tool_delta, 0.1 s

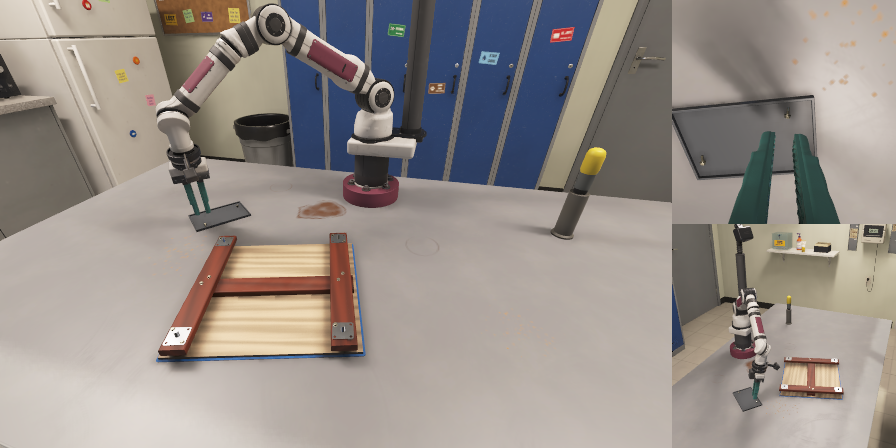R -358 385 714, -6 98 18, -93 1 -37, 15. Camera 434, -1 52 85, 100 2 0

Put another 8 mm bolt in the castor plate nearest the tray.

R494496491500502481500
